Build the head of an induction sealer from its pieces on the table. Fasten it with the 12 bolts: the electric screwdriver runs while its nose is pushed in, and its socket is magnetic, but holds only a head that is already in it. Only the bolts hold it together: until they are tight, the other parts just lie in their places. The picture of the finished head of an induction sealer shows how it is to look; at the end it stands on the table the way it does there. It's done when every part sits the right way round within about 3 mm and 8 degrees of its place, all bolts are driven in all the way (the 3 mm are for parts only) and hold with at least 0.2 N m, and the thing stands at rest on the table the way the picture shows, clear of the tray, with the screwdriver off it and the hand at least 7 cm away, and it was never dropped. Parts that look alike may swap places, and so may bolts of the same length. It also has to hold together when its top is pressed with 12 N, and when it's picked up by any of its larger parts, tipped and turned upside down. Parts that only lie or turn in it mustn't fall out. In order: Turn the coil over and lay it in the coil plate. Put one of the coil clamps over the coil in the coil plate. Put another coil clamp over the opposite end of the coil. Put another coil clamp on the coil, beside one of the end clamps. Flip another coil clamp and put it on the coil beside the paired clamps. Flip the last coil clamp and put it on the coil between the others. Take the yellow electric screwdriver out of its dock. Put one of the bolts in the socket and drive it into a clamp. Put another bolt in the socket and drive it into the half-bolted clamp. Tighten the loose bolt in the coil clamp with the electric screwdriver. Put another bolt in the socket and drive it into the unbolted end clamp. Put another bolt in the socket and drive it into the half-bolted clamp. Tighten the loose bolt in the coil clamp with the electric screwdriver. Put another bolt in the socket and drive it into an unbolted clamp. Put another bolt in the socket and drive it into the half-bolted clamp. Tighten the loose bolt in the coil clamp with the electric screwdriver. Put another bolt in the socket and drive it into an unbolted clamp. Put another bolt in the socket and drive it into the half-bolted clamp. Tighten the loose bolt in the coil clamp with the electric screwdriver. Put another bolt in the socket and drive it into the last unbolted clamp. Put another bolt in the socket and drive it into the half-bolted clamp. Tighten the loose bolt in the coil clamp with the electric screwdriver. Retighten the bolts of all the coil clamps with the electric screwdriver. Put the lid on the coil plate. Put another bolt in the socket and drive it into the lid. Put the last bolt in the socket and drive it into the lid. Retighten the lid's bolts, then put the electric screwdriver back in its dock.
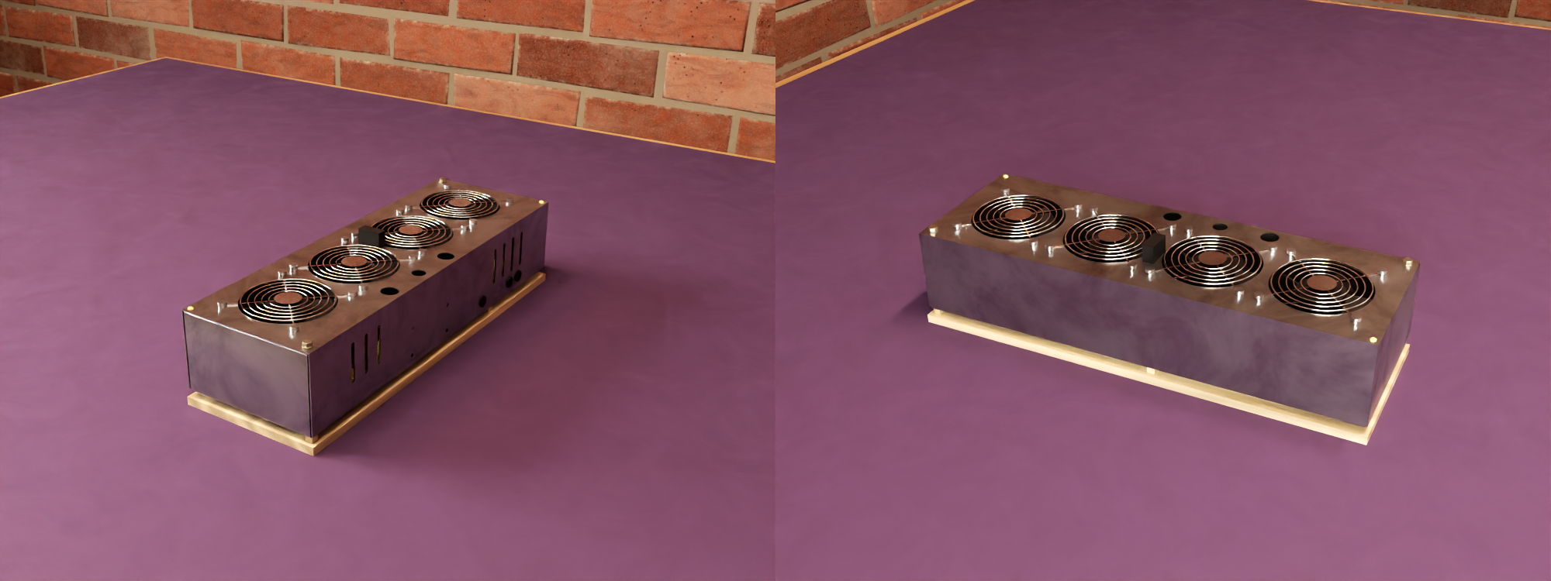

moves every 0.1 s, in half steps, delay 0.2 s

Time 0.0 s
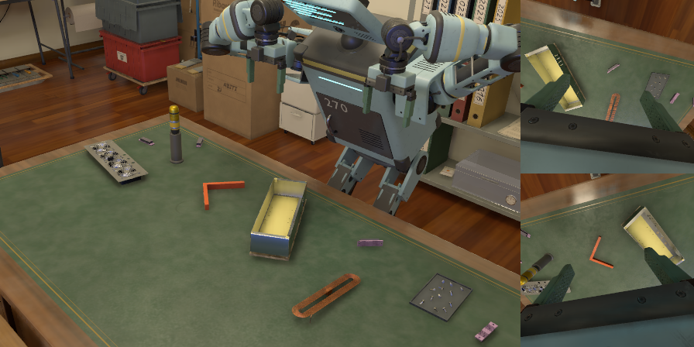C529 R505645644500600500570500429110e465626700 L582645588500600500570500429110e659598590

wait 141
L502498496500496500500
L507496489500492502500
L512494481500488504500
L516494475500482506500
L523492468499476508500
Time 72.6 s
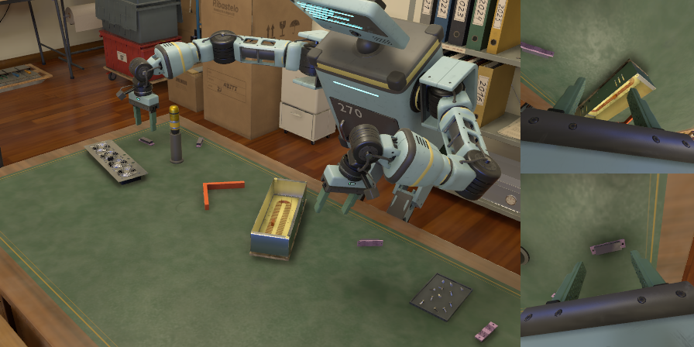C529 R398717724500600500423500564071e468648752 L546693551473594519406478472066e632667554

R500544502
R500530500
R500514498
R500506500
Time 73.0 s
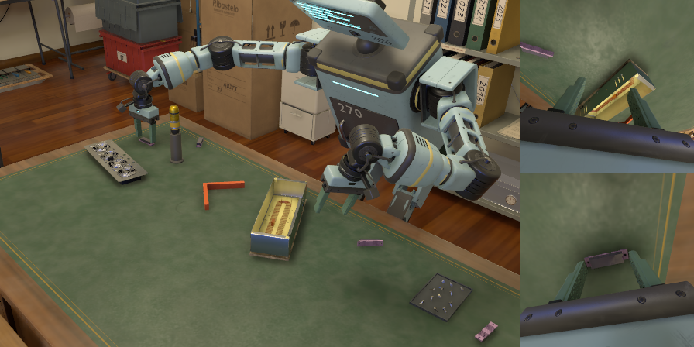C529 R397728724500600500422500563066e467653749 L546693551473594519406478472066e632667554

hold
R500500500500500500484
hold
hold
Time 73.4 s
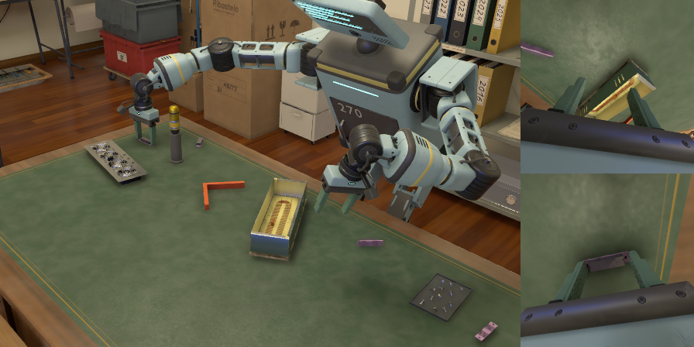C529 R397729724500600500422500563064e467654748 L546693551473594519406478472066e632667554

hold
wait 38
R500490500
R502476500
R504460496500498500500
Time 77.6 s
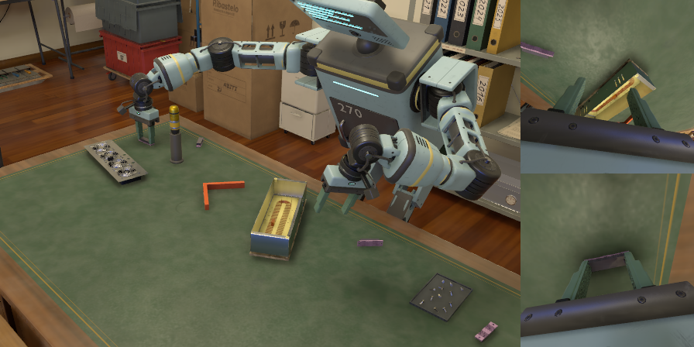C529 R397729724500600500422500563052e467653749 L546693551473594519406478472066e632667554

R511446493500494500500
R519436485500486500500
R526434476500476500500e508468525
R535430467500470500500
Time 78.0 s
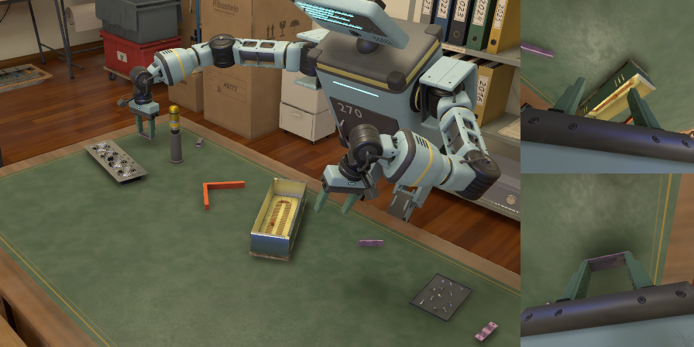C529 R398721723500600500421500561052e468650752 L546693551473594519406478472066e632667554

R541422459500464498500
R545420459500462498500
R548422456500460500500
R550422456500460500500
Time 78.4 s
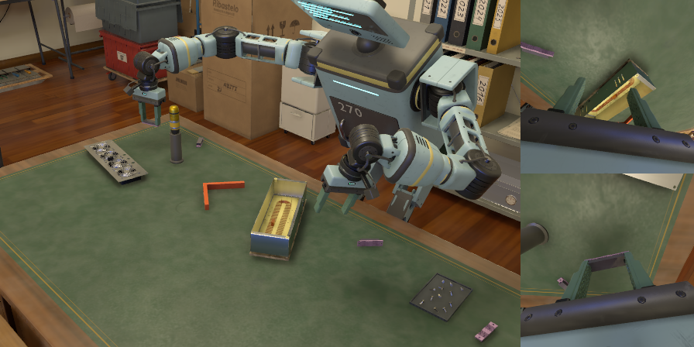C529 R405705716500600500410500543052e470644757 L546693551473594519406478472066e632666554

R548418454500460498500
R548420454500460498500
R548426452500458498500
R554440450500454498500e499474486
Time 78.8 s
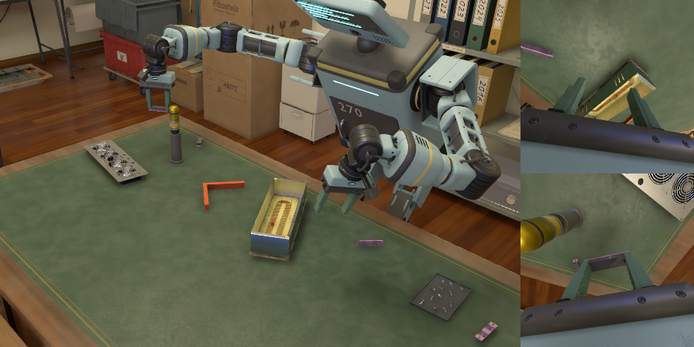C529 R417686705500600500401500511052e471639759 L546693551473594519406478472066e632666554

R562456445500450498500
R569472437500444500500
R576488432500440500500
R578498430500438498500
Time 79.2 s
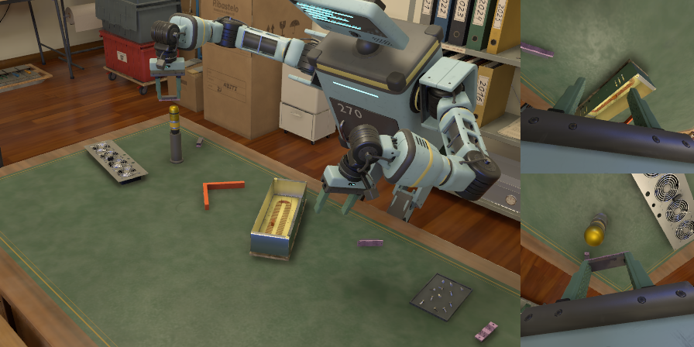C529 R429674694500600500403500475052e471635756 L546693551473594518406478472066e632667554

R578498430500436498500
R578498430500436500500e493482463
R576500430500436500500
R576500430500436498500
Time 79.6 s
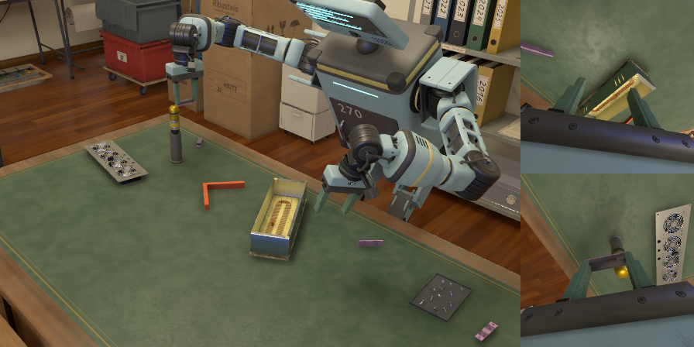C529 R445673678500600500426500433052e469632748 L546693551473594518406478472066e632667554

R574500430500436498500
R574500430498436500500e495482439
R576502428500436500500
R578500428500438500500
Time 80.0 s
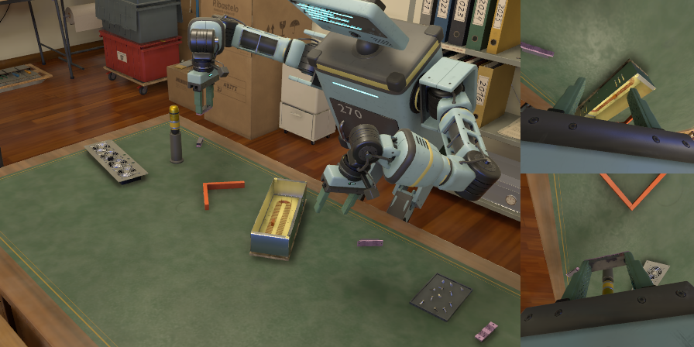C529 R461673662499600501466500406052e467629736 L546693551473594518406478472066e632667554

R580500428500438498500
R580500430500436498500e506486422
R578502430500436500500
R574510430498438500500
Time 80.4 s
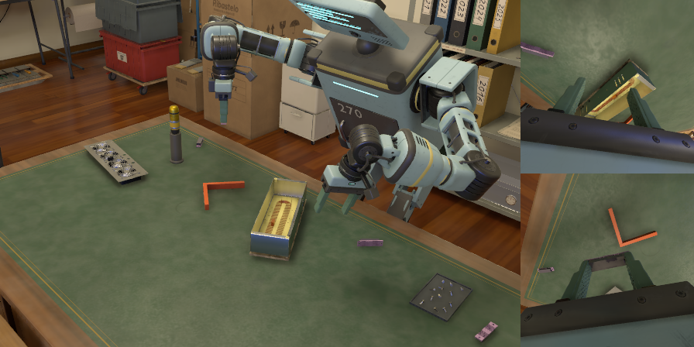C529 R478673646499600501513501401052e467626719 L546693551473594519406479472066e632667554

R569524435500442498500
R565536441500446500500e518510427
R561550443500450500500
R558560446500452500500
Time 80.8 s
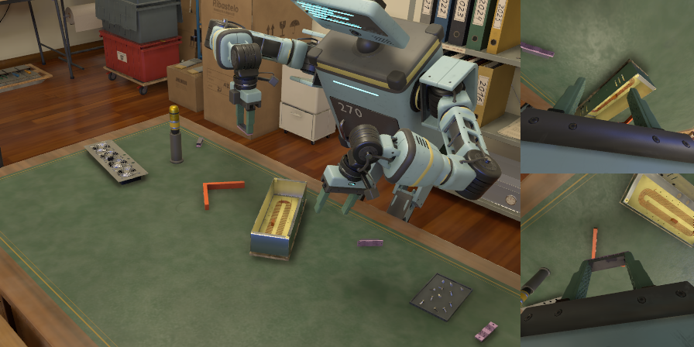C529 R494676631500600501556501417052e470627702 L546693551473594519406479472066e632667554

R556566448498452500500
R556572450498452500500
R556572448500454500500e529534434
R554566452500456500500
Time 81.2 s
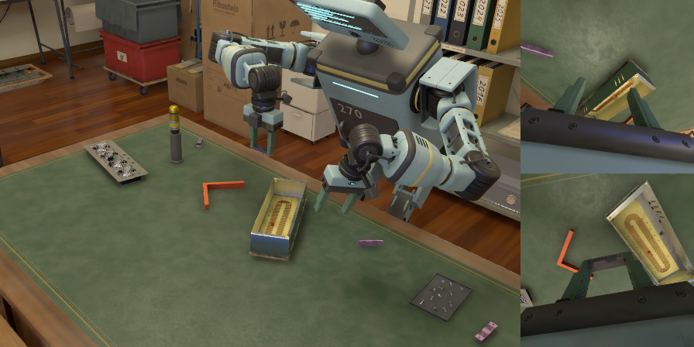C529 R505688621499600501579501439052e473632691 L546693551473594518406478472066e632667554

R547558458500460500500
R535546469498470500500
R524530480498482500500
R513514489500490500500
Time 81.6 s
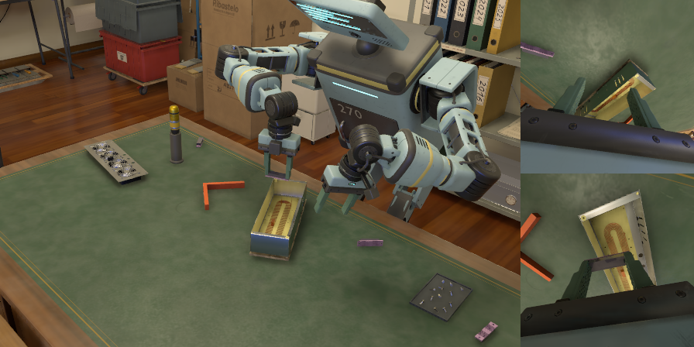C529 R517704609499600501596501472052e480641675 L546693551473594518406478472066e632667554

R506504496
hold
R500500500498500500500
hold
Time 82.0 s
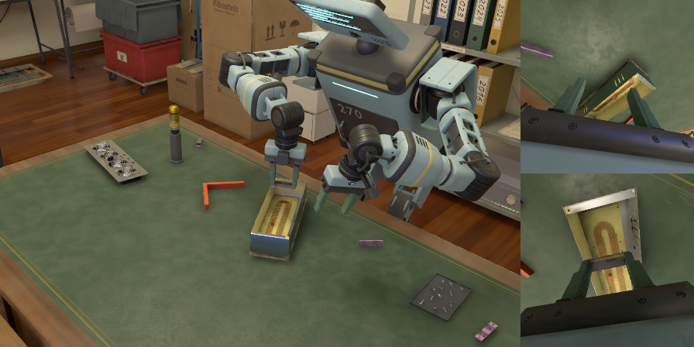C529 R519706607499600501598501478052e482642673 L546693551473594518406478472066e632667554

hold
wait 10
R500504500
R502514498500502498500
R502526498
